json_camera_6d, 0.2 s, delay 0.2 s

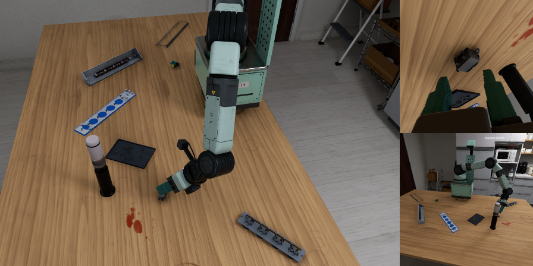R -98 160 992, -63 38 68, -61 31 -73, 43. Camera 859, 2 -72 -70
{"arm": {"position": [-0.098, 0.160, 0.992], "rotation": [0.486, 0.873, -0.038, -0.610, 0.307, -0.731], "gripper": 0.043}}

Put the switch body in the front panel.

{"arm": {"position": [-0.094, 0.162, 0.993], "rotation": [0.516, 0.823, 0.238, -0.389, 0.473, -0.790], "gripper": 0.043}}
